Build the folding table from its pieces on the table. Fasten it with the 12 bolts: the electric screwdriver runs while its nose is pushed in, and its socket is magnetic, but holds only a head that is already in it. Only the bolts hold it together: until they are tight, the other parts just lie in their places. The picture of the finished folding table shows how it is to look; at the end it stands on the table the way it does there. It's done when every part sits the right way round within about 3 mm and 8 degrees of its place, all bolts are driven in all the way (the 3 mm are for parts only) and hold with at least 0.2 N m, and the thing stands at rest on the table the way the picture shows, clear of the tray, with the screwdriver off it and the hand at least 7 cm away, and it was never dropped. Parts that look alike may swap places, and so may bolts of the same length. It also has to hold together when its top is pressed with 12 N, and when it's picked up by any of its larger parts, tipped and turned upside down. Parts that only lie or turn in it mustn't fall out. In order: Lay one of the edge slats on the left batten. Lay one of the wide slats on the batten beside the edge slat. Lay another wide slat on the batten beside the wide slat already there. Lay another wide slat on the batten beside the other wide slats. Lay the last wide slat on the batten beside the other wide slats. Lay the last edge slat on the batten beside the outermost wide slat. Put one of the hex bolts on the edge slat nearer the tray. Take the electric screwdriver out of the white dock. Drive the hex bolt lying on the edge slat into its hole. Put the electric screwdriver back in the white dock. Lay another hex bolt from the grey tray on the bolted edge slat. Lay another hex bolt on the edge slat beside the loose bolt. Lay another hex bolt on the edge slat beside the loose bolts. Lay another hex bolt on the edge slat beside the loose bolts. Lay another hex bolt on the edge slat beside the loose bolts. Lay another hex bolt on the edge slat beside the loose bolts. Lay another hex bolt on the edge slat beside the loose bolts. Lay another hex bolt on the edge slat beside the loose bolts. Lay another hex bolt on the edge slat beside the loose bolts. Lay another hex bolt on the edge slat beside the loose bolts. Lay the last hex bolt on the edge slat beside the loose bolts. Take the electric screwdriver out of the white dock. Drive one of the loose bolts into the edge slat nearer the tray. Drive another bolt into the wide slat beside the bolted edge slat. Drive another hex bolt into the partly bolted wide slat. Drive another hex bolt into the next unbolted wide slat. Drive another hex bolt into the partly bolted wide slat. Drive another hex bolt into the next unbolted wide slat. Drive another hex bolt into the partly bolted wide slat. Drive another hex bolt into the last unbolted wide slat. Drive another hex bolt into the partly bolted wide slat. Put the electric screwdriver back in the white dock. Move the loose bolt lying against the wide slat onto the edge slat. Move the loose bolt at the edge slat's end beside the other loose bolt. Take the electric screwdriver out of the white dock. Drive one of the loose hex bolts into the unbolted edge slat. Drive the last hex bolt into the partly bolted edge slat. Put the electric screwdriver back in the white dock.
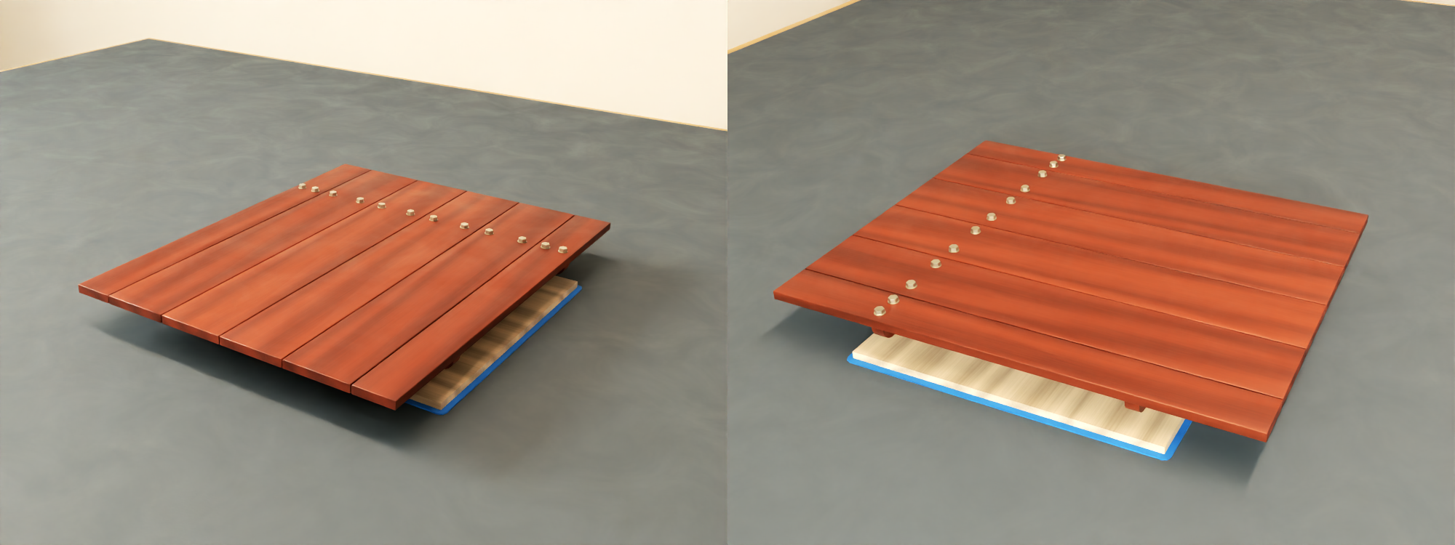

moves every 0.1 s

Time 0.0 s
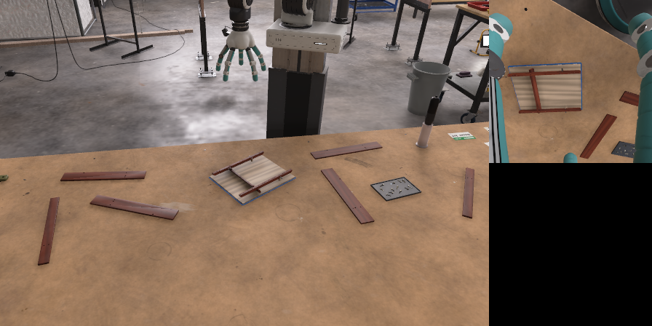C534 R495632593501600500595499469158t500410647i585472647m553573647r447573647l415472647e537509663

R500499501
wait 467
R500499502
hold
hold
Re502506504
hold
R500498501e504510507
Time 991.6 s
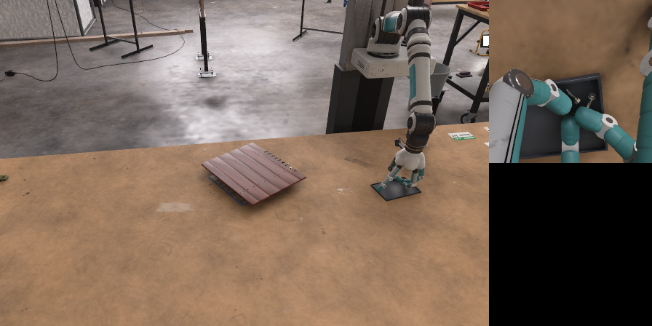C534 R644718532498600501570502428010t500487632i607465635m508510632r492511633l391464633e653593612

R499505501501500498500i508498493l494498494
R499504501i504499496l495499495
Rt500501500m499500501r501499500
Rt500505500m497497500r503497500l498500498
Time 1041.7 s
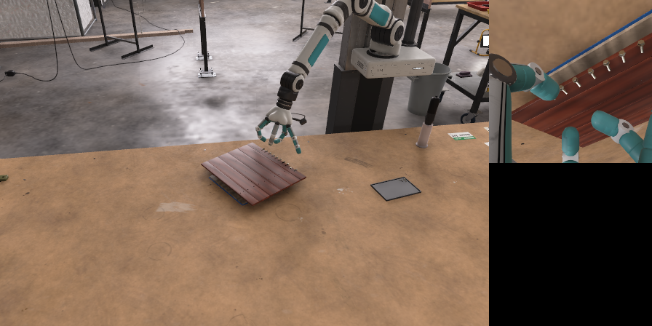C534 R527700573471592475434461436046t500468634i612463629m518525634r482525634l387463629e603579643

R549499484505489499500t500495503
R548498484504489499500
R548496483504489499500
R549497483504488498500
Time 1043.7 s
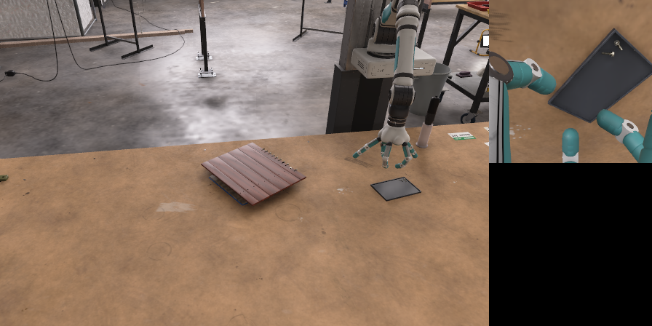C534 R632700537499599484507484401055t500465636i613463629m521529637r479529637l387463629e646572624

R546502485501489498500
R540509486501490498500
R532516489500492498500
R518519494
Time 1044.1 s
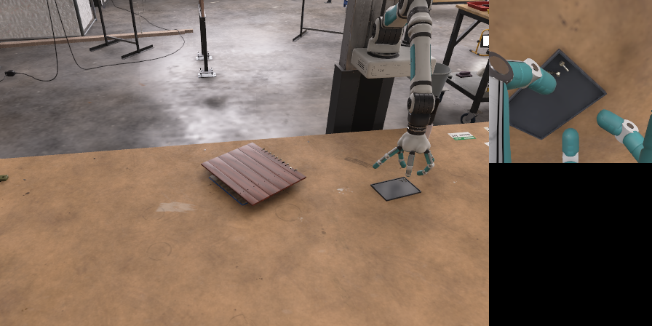C534 R648705532503599486520485403055t500465636i613463629m521529637r479529637l387463629e653577620

R505517499500499499500
R500510501
hold
hold
R499499501
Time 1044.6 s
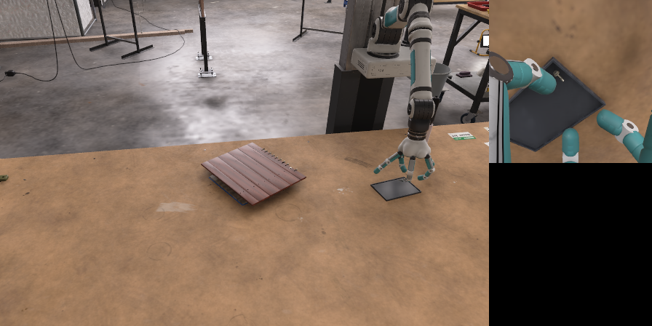C534 R648709532503599486520485403055t500465636i613463629m521529637r479529637l387463629e653580618

hold
hold
R500503501
R499510501
R499512501
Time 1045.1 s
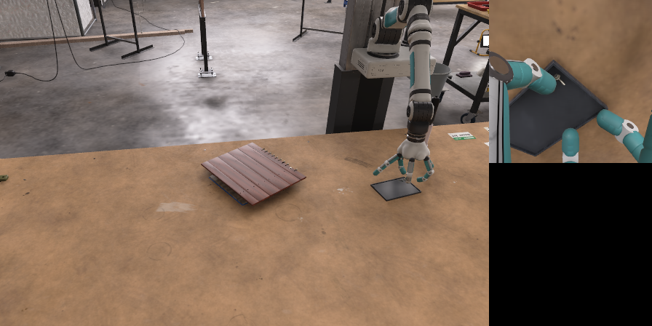C534 R648712532503599486520486403055t500465636i613463629m521529637r479529637l387463629e653582617

R499508501
R500503501
R500502502
R500502501
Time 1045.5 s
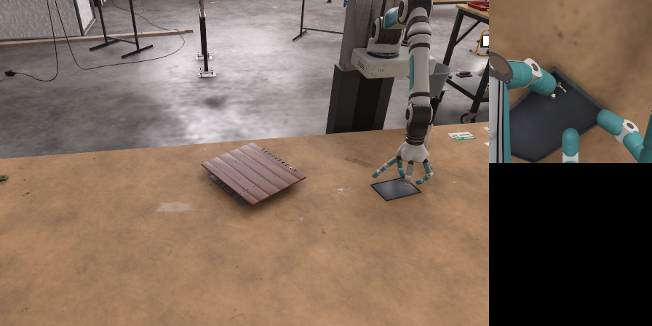C534 R648714532503599486520485403055t500465636i613463629m521529637r479529637l387463629e653583616

R500502501
hold
R501499500
R501499499
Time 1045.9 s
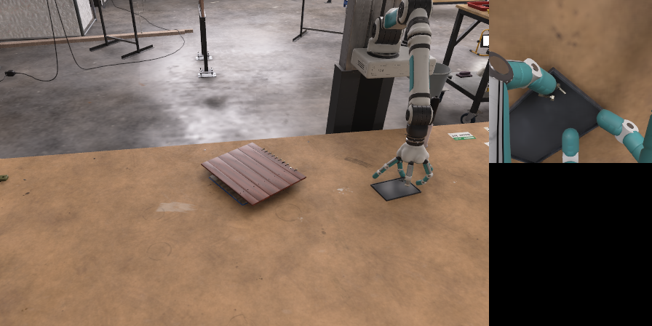C534 R648714532503599486520485403055t500465636i613463629m521529637r479529637l387463629e653584616

R500499498
R500499498
R500500498
R501501498
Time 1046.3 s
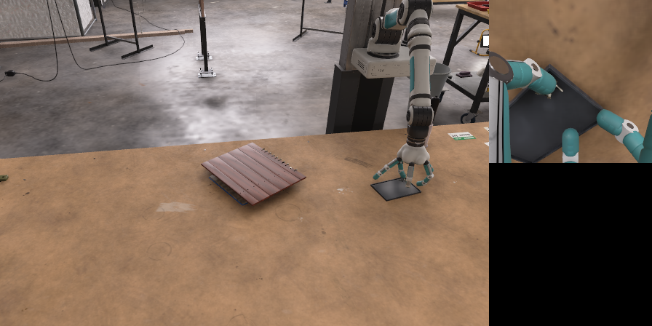C534 R648714530503599486520485403055t500465636i613463629m521529637r479529637l387463629e653585615

R500500498
R500500497
R500500496
R501501495
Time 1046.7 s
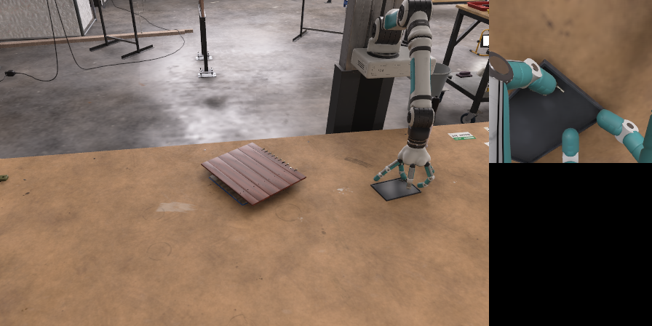C534 R649715529503599486520485403055t500465636i613463629m521529637r479529637l387463629e653586615

R501500495
R501499495
R501498495
R501499494
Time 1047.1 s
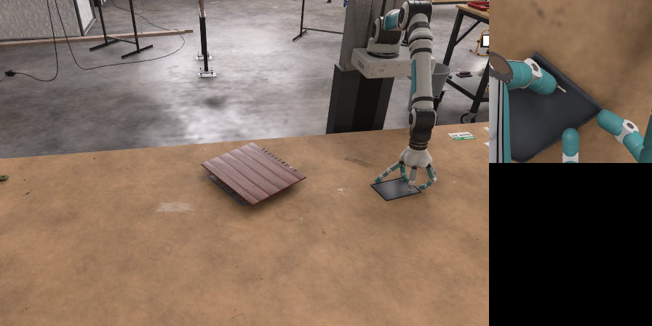C534 R649715526503599486520485403055t500465636i613463629m521529637r479529637l387463629e654588614

R501499493
R501500494
R501498494
R501494497
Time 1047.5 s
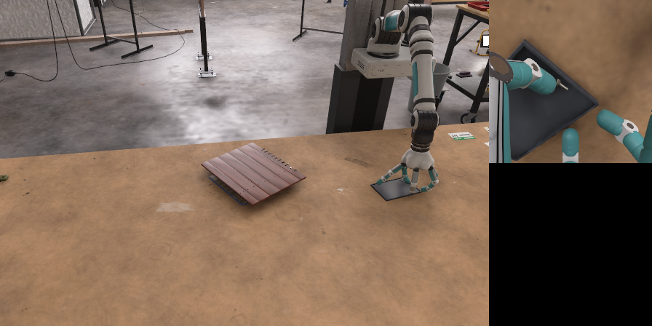C534 R650715523503599486520486403055t500465636i613463629m521529637r479529637l387463629e654591613

R501489500m500500499r500499499
R500482506501500500500t500498503m502502503r498502503
R499474513503500500500t500495506m504505507r496505507
R498471523506500501500t500494508m504506508r496506508
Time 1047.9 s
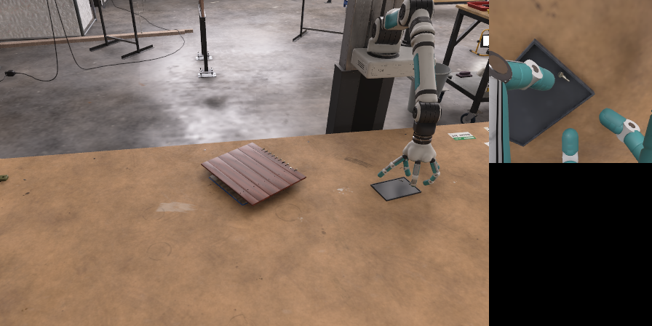C534 R650707527503599489520488403063t500461641i613463629m524533642r476532642l387463629e654585615

R497471533508500502500t500496505
R497476533508499502500
R497482526506500501500t500498501
R498490515504500501500
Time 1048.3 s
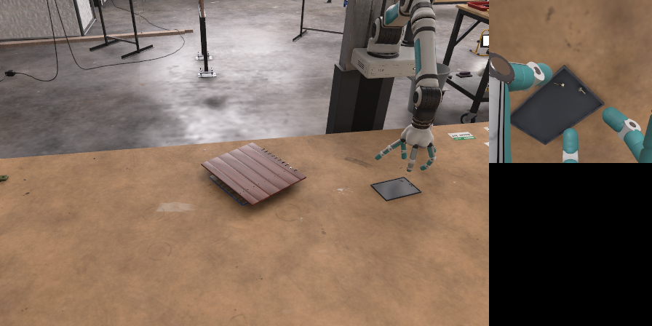C534 R649698539501600498520498402070t500458645i613463629m526535646r475535645l387463629e655575621

hold
hold
R499500501
R499499501
hold
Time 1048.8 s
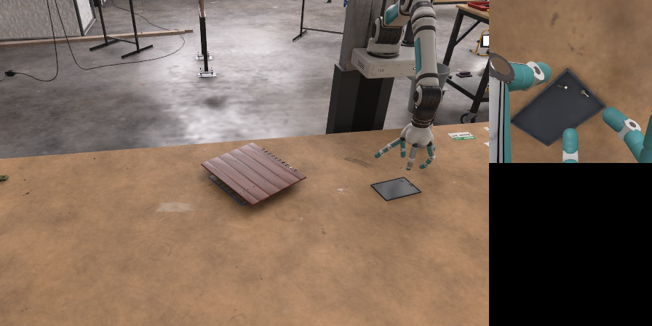C534 R649697539501600499521499402070t500457646i613463629m526535646r475535645l387463629e655574622

hold
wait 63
R500499500500502500500t500502497m498498497r502498497
R499500496499507500500t500505494m497496494r503496494
R499501491498513501500t500505494m497496494r503496494
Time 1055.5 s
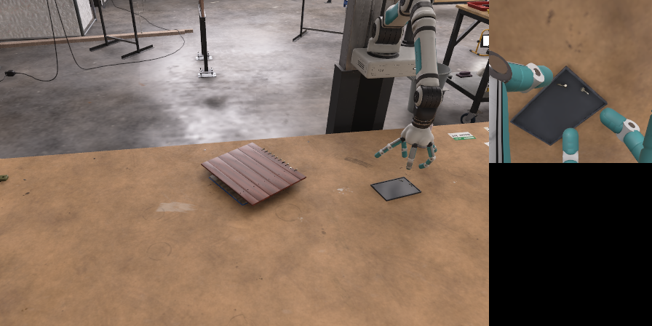C534 R648698538500600498514498401062t500461641i613463629m523532641r477532641l387463629e655574621

R498502485496520501500t500504495m498496495r502497495
R498502480495527501500t500504498i499500501m498498500r502498500l501500501
R498503478494531501500t500510496i496501504m495494498r505494498l505501504
R499506478493531501500t500514493i494502505m493490496r507490496l506502505
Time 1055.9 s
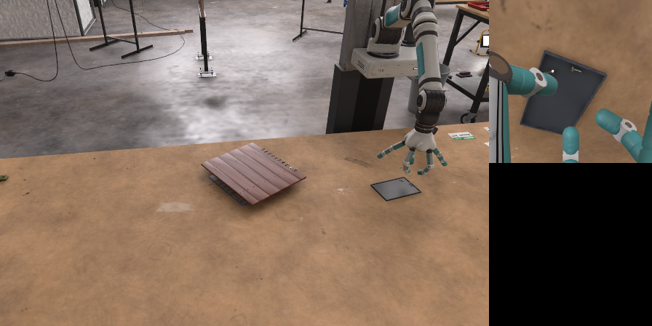C534 R648699529497600492474491404048t500470636i611464631m519527638r481527638l390464631e655579619

R499512481493528501500t500510495i494502505m494492496l506502505
R499518485495521500500t500491504i499501501m504505501r496505501l501501501
R499521492497511500500t500488505i506498495m506507501r494507502l495498496
R498518498l494498495
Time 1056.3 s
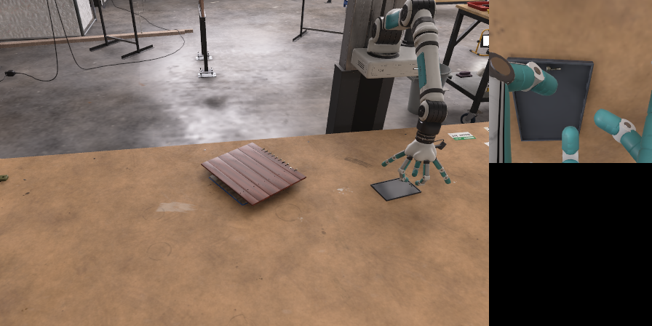C534 R647707523494599488451486414052t500466637i611464631m520527637r480527637l390464631e656586615

R499509501r498503500
Rt500500499
hold
hold
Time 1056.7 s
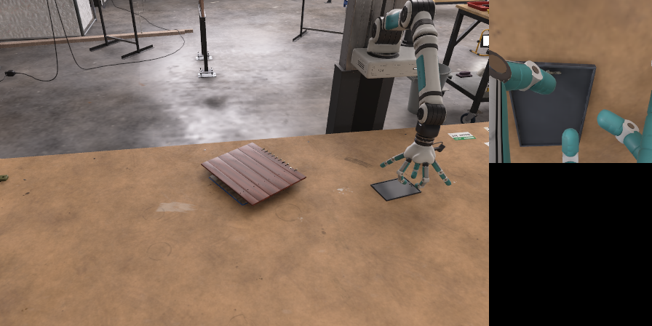C534 R647709523494599487451486414055t500465636i613463629m521529637r479529637l387463629e656587614

Rt500499500
R500500501t500499501
R500505500
R501511500500501499500
R500511500
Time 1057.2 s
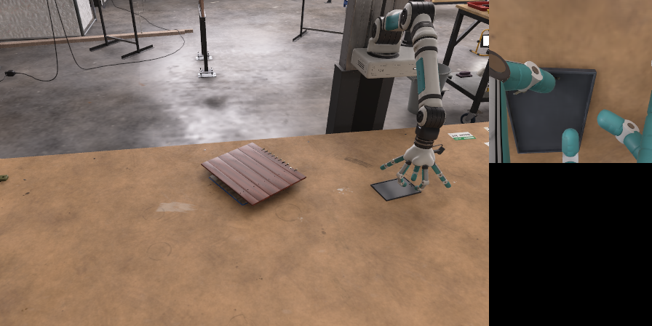C534 R648712523494599487450486415056t500464637i613463629m521529637r479529637l387463629e656589613

R500507501500500500500
R500503501
R500502501
hold
